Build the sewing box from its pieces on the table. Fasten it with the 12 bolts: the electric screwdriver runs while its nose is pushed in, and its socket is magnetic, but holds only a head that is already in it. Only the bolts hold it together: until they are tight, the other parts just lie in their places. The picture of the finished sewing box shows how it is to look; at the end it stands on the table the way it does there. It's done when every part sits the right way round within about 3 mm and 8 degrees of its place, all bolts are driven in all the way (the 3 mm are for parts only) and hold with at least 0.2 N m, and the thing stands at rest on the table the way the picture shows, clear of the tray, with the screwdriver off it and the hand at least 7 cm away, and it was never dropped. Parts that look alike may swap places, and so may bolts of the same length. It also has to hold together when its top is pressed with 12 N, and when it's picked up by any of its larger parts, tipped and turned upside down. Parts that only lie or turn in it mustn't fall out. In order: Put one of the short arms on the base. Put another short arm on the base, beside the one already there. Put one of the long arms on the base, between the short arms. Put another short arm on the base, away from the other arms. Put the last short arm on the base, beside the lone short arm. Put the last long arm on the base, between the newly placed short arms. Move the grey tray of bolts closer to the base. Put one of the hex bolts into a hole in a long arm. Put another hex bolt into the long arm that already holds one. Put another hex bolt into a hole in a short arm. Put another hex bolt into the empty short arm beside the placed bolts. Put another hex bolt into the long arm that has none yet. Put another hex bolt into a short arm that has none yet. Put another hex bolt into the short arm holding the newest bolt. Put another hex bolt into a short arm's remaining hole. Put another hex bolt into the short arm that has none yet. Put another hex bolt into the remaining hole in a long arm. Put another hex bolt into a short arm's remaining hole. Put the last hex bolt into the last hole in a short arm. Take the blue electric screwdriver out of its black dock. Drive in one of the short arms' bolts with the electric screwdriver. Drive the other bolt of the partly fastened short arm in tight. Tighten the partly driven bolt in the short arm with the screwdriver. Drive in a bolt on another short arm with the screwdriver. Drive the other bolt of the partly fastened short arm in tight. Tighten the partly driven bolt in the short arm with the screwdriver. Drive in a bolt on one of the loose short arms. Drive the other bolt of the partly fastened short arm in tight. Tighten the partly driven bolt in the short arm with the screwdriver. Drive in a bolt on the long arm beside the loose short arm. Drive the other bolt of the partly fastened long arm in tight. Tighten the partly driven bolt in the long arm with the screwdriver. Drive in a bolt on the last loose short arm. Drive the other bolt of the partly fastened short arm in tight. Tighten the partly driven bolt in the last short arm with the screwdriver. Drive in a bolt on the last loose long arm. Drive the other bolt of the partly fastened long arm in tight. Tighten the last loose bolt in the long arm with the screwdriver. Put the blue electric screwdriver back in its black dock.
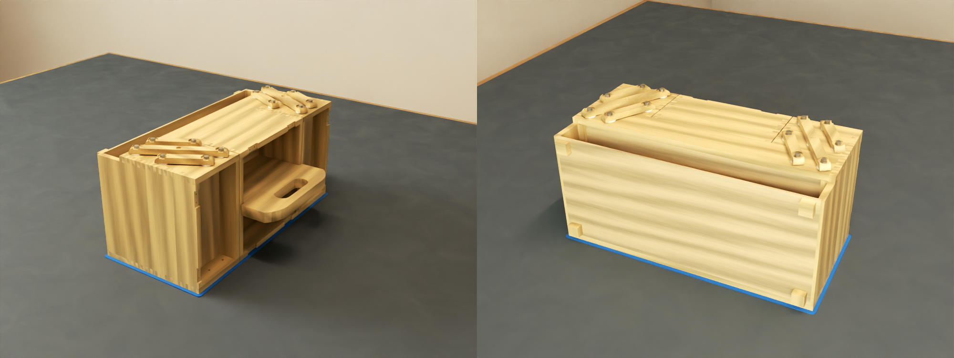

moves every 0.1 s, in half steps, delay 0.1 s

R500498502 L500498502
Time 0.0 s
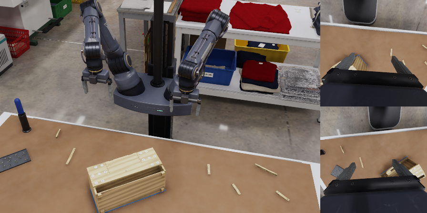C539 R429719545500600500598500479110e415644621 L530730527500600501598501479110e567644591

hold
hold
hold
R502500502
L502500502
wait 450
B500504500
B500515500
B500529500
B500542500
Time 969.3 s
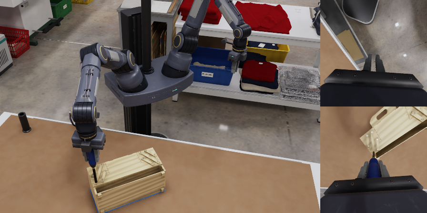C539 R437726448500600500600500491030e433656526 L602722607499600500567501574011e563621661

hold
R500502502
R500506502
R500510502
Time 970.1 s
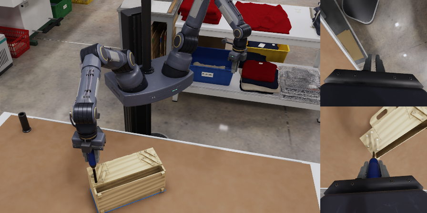C539 R438727448500600500600500490030e434657526 L602722607499600500567501574011e563621661

R499510504
hold
R497510504
hold
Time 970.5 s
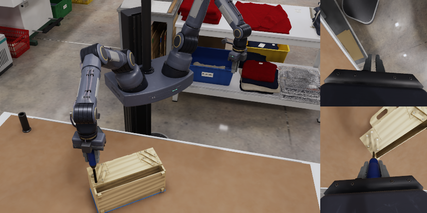C539 R438727448500600500600500491030e433657526 L602722607499600500567501574011e563621661

hold
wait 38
R500508502
R500506502
R500502502
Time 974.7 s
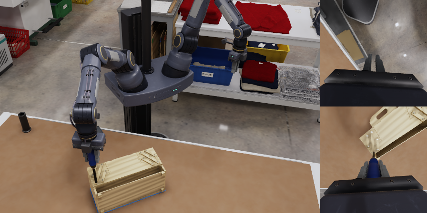C539 R437727448500600500600500490030e434657526 L602722607499600500567501574011e563621661

R497498504
R499492504
R499480504
R497464504
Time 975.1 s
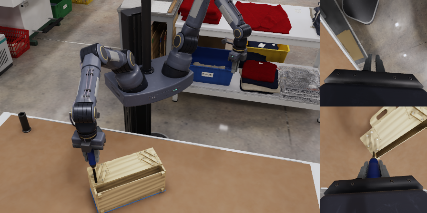C539 R437726448500600500600500490030e434656526 L602722607499600500567501574011e563622661

R494446509500502500500
R491438515500504500500
R484432523500506500500
R473430536500508500500
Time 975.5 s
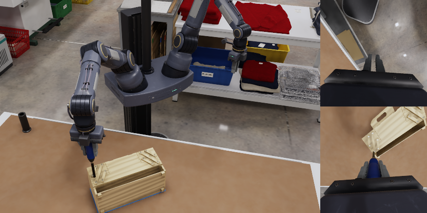C539 R436717450500600500599500489030e434653528 L602722607499600500567501574011e563621661

R464434550500510500500
R461442558500512500500
R456452561500512500500
R456462561500510500500
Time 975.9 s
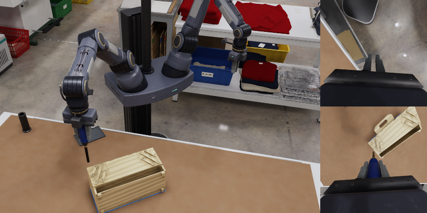C539 R428703460500600500598500481030e429641540 L602722607499600500567501574011e563621661

R462474554500508500500
R470480543500506500500
R480488529502504500500
R489494516
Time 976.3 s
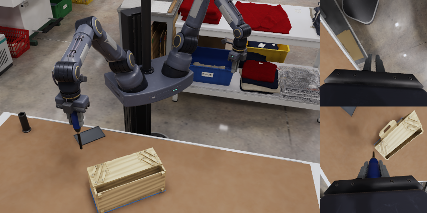C539 R421698471500600500597500475030e427635549 L602722607499600500567501574011e563621661

R495496507500502500500
hold
hold
hold
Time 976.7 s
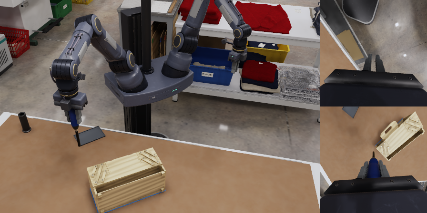C539 R420698472500600500597500474030e426635549 L602722607499600500567501574011e563621661

hold
B500500498
B500499491
B500499481
B499498469
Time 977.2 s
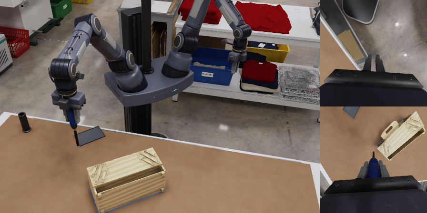C539 R415698473500600500596500472030e424635551 L601722604499600500569501572011e564621659

B499497457
B498497447
B498496439
B498496431
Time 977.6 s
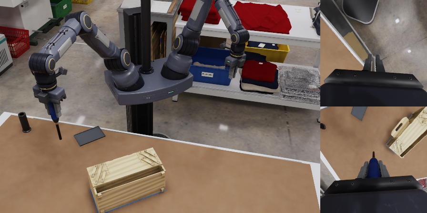C539 R390698486500600501591500458030e410635561 L594722587499600500579501561011e565621647

B498495427
B498495421
B498495420
B498496420
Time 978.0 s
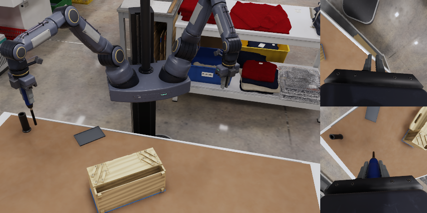C539 R357698511500600500579500438030e394635580 L578722564499600500591501542011e563621629

B498495422
B498495425
R502498502 B498496432
B498496439
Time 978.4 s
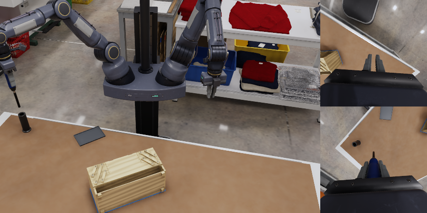C539 R331698542500600500563500423030e382635601 L558722545499600501598501521011e558621611

B499497449
B499497458
B499498468
B500499481
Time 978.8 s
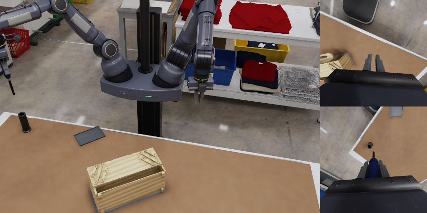C539 R319698562500600500553500415030e377635615 L545722536499600501600501508011e553621602

hold
hold
hold
hold
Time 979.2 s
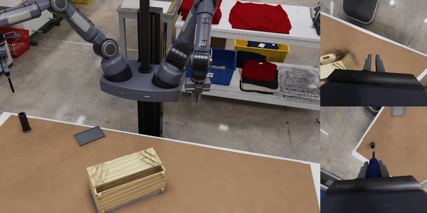C539 R318698564500600501552500415030e377635616 L543722535499600501600501507011e553621601

hold
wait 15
R502498502
R502502502
R501512504
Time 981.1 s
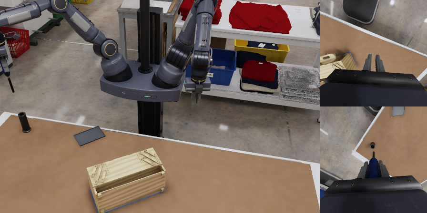C539 R318698564500600500552500415030e377635616 L543722535499600501600501507011e553621601

R501526508
R498546510
R498564510500502500500
R498576510
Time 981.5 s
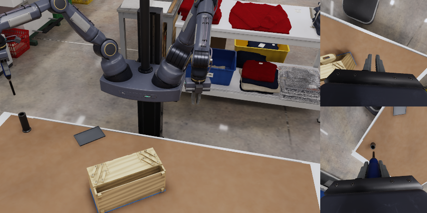C539 R318706565500600501552500414030e376636616 L543722536499600501600501507011e553621601

R500584510
R501580508
R501572506500502500500
R501554504
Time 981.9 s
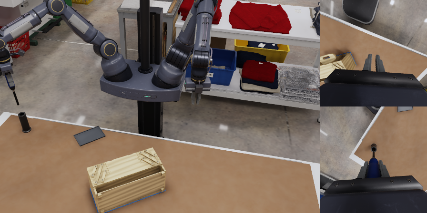C539 R317724567500600501551500414030e372639615 L543722535499600501600501507011e553621601

R502540502
R502524502
R502510502
R504500503
